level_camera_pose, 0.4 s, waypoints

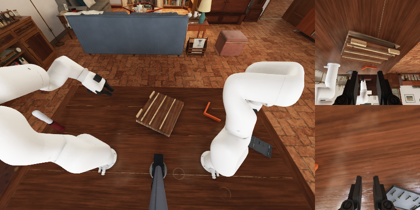R 601 715 415, -4 99 -15, 98 1 -20, 18. L -312 549 510, 64 77 -2, 3 0 100, 30. Camera 799, 0 81 59, 100 0 0
R650679354496599485598501480018 L422637377564577498503500600030

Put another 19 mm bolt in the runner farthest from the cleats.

R671680333477583450591501459017
